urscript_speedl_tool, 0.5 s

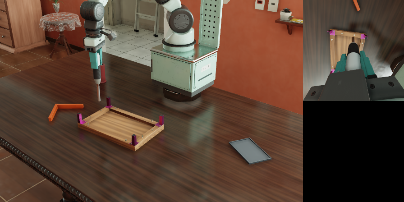R -234 561 1441, 0 100 1, 29 -1 96, 32. Camera 815, 0 46 89, 100 0 0

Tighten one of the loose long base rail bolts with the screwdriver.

speedl(in_tool([0.013, -0.146, 0.029, -0.02, -0.05, 0.03]), a=5)
rq_move(255)
